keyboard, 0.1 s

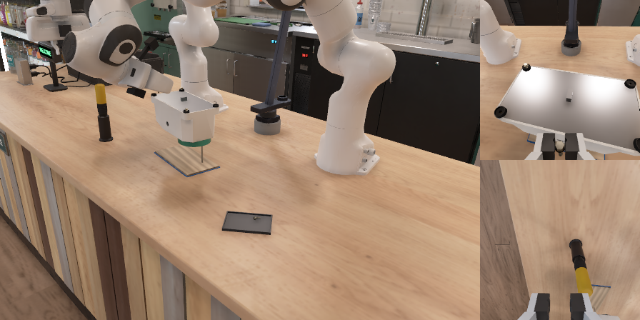R -585 248 1395, 5 100 -7, 71 2 70, 17. L -224 289 1131, 55 46 70, 77 4 -64, 8. Camera 547, 1 42 91, 100 -2 0

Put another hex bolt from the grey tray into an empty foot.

R> a6 w2 L> a12 r1 w16 i2 l3 x8
